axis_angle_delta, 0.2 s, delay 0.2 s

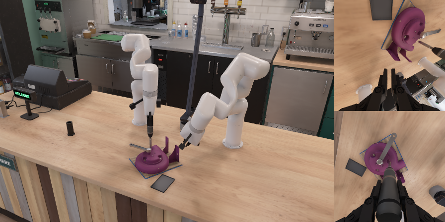R 421 -54 252, 2 -1 -100, -88 -47 -1, 32. L 465 178 205, -33 -40 -85, -4 -90 44, 8. Camera 1584 590 962, -81 -38 -44, -43 90 0

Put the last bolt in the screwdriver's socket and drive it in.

right position: 0.0 0.0 0.1; rotation: -0.02 -0.86 0.52 0.1; gripper: 0.1
left position: -0.8 1.8 1.6; rotation: 0.78 -0.62 -0.01 17.5; gripper: 0.9
